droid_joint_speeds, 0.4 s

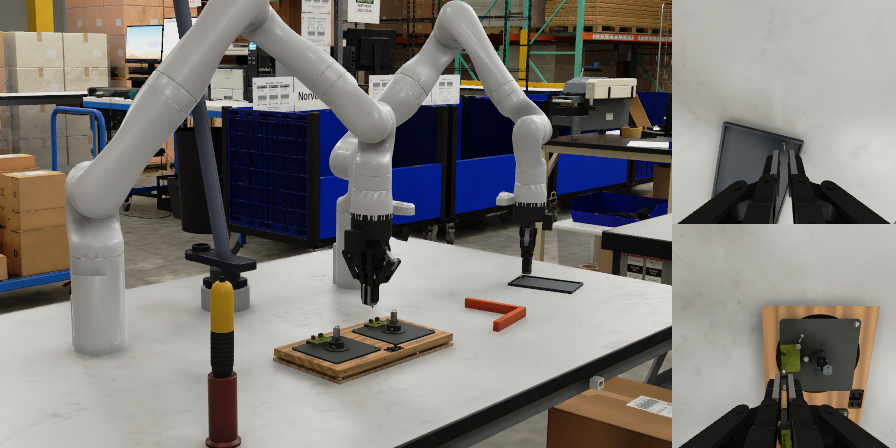R joints 69 40 27 96 -23 50 -122, 360 50 853, -1 0 -100, 100 -1 -1, 5. L joints -82 45 -42 113 47 40 161, 301 657 801, 0 0 -100, -49 87 0, 8. Camera 1469 -1156 1275, -69 70 -18, 71 71 1

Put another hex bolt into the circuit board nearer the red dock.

[-0.05, 0.04, -0.04, 0.13, -0.05, -0.16, 0.09, 1.00, 0.00, 0.00, 0.00, 0.00, 0.00, 0.00, 0.00, 0.89]
